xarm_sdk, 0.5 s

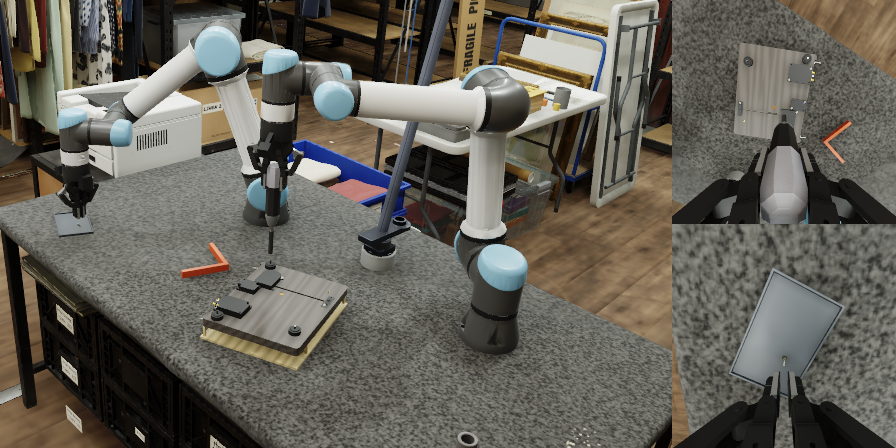R 555 -684 60, 1 2 -100, -100 -8 -1, 8. L 408 -22 357, 1 2 -100, 50 -87 -1, 32. Camera 1482 1122 1032, -67 -59 -44, -69 72 9
right.set_servo_cartesian([554.9, -683.8, 60.0, -179.4, 0.9, -85.6])
right.set_gripper_position(80)
left.set_servo_cartesian([407.9, -21.8, 357.3, -179.4, -1.3, 29.9])
left.set_gripper_position(321)

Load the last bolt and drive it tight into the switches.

right.set_servo_cartesian([553.8, -682.7, 34.5, -179.4, 0.9, -85.6])
right.set_gripper_position(90)
left.set_servo_cartesian([407.9, -21.8, 358.6, -179.3, -1.3, 29.9])
left.set_gripper_position(222)
